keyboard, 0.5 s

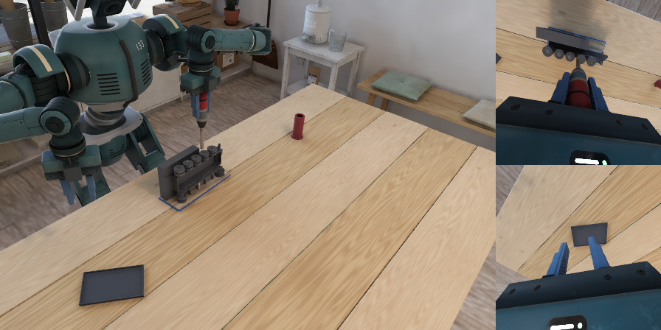R -351 621 695, 0 100 0, 95 0 32, 36. L -109 566 1015, -2 100 2, 62 0 78, 31. Base. Camera 850, 3 60 80, 100 -4 0

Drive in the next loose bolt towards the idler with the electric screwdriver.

L> a14 r1 s21 x31
